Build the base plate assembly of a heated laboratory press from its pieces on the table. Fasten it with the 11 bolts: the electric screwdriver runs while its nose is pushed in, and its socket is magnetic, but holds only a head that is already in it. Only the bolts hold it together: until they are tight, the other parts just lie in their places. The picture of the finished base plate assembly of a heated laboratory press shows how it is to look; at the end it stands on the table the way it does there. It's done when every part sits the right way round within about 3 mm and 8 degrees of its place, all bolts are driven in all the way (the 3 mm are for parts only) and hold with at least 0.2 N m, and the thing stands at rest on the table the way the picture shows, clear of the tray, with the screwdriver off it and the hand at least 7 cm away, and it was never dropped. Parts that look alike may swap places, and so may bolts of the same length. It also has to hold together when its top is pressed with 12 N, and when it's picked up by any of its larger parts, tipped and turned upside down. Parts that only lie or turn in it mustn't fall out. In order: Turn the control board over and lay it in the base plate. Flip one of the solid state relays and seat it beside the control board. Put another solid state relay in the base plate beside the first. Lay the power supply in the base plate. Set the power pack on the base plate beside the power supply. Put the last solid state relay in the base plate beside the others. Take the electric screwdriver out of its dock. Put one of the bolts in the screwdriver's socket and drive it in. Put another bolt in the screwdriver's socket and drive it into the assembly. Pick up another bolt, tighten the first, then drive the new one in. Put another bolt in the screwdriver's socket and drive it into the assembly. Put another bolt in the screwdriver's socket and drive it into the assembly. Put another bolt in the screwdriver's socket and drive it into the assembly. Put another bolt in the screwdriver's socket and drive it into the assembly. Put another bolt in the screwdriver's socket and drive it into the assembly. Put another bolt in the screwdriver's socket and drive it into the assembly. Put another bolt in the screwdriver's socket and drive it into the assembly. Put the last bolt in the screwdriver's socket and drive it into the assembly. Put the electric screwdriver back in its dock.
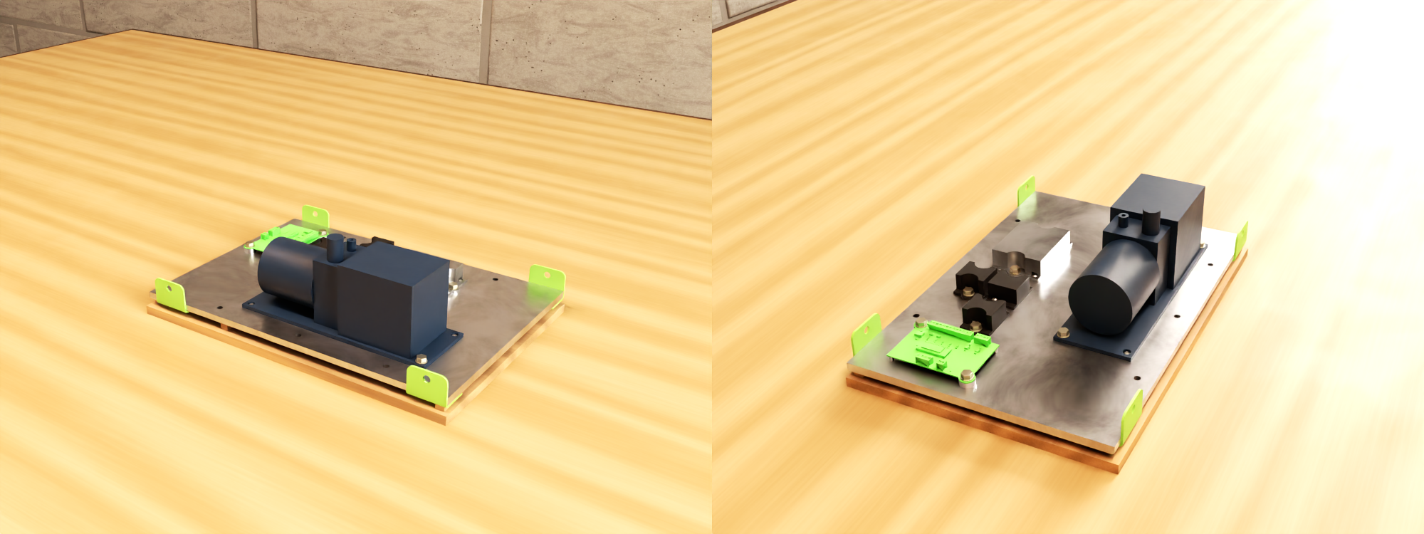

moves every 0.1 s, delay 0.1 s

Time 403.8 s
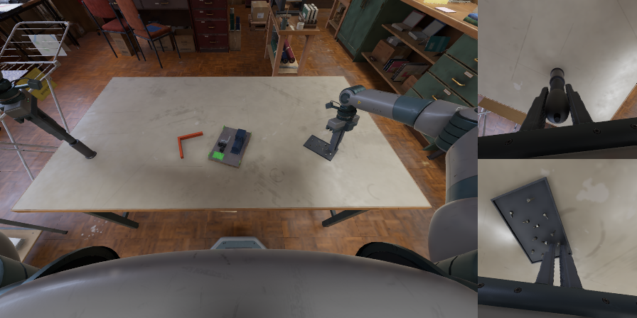C557 R618662369510596474593500538010e635568309 L316627361500600500557500418034e343560280 E499556

R501501499501500500497
hold
R501501499500500500497
hold
hold
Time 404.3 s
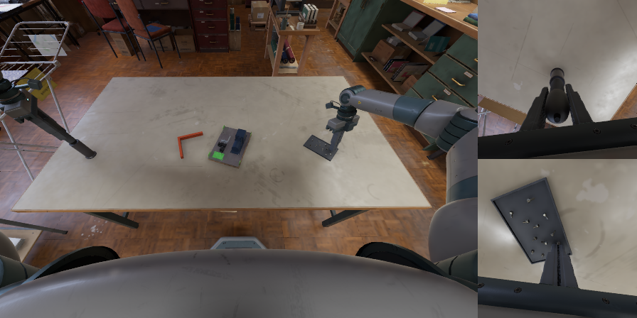C557 R618662369510596475593500537002e635568309 L316627361500600500557500418034e343560280 E499556

hold
hold
R501501499500500500509
hold
hold
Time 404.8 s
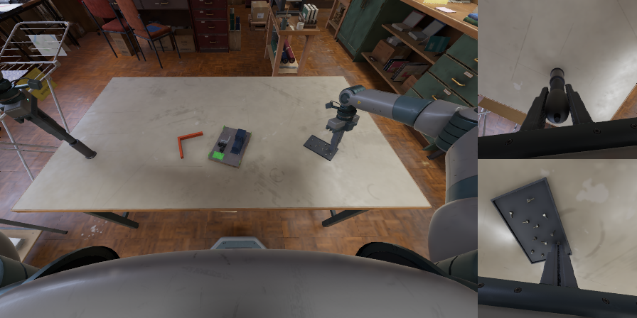C557 R618662369510596475593500538001e635568310 L316627361500600500557500418034e343560281 E499556

hold
hold
hold
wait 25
R500500499500500500490 L501498499
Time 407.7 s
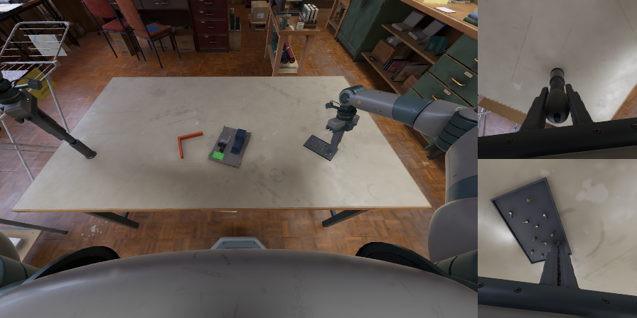C557 R618662369510596475593500538002e635568310 L316627361500600500557500418034e343560280 E499556

R500493498 L501491498
R499483498501500501500 L500480498
R493473498502498505500 L500464498
R485468497502496511500 L500451498
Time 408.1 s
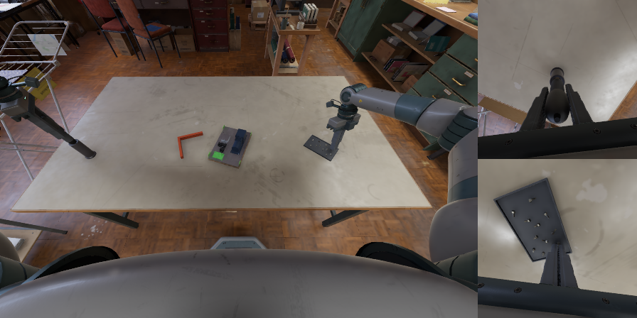C556 R622659368510596475593500538001e641567308 L320624360500600499557499418034e348559279 E499556

R477472497503493516500 L501443499
R472479498504491519500 L502441500
R469488498505490520500 L503441500
R468493499506490521500 L504443499
